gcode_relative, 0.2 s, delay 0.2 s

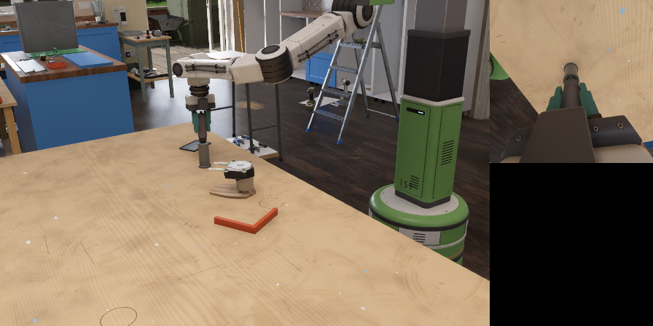R 785 -246 145, 1 0 -100, 99 -16 1, 32. Base. Camera 1453 1291 645, -45 -82 -36, -87 49 -4

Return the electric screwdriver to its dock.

G91 G1 X-0.7 Y0.0 Z-2.2 A0.0 B0.0 C0.0 S0.1
